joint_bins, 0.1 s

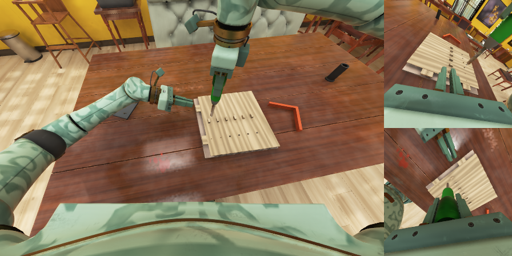R joints 115 26 -88 106 -116 115 -32, 460 -75 244, 0 0 -100, 96 -27 1, 37. L joints 58 34 -60 90 -78 55 -66, 522 10 102, 2 -94 -33, -95 -12 28, 9. Torso joints 244. Base. Head 0 60. Camera 174 0 501, 50 0 -87, 0 -100 0

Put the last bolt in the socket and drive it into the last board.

122 136 130 143 123 127 154 47 137 134 120 131 121 131 165 23 128 128 128 128 128 128
